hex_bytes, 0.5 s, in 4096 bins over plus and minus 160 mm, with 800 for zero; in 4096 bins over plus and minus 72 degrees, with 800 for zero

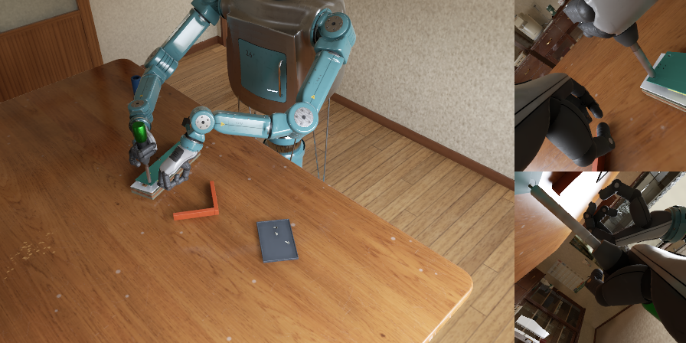R -370 870 1088, -46 1 -89, 88 -4 -46, 0, tips 35 64 103, 20 38 68, 5 37 67. L -247 969 1086, 0 100 0, 74 0 67, 3, tips 17 -34 106, 18 -60 108, 7 -43 74. Base. Camera 1044, -1 64 77, 100 1 0

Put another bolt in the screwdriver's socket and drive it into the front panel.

822800800800800800FFF800800800800800800800800800800800800800800800FA7800800800800800800800800800800800800
